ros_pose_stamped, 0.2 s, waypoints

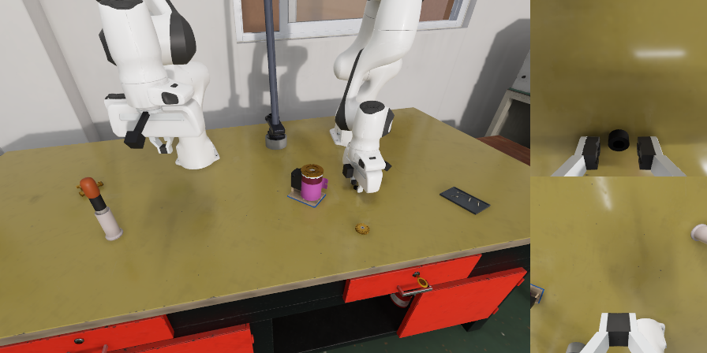R 501 -367 291, 0 0 -100, -28 -96 0, 0. L 398 202 17, 1 0 -100, 100 -2 1, 31. Camera 1067 -222 563, -82 12 -56, 18 98 -4
right_pose: {position: {x: 0.5009, y: -0.3669, z: 0.2914}, orientation: {x: -0.990, y: 0.140, z: 0.000, w: 0.001}}
right_gripper: {position: 0.0000}
left_pose: {position: {x: 0.3984, y: 0.2020, z: 0.0169}, orientation: {x: 0.715, y: 0.699, z: 0.001, w: 0.003}}
left_gripper: {position: 0.0311}

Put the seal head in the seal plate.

right_pose: {position: {x: 0.5009, y: -0.3668, z: 0.2915}, orientation: {x: -0.990, y: 0.140, z: 0.000, w: 0.001}}
right_gripper: {position: 0.0004}
left_pose: {position: {x: 0.3983, y: 0.2020, z: 0.0170}, orientation: {x: 0.715, y: 0.700, z: 0.002, w: 0.003}}
left_gripper: {position: 0.0251}
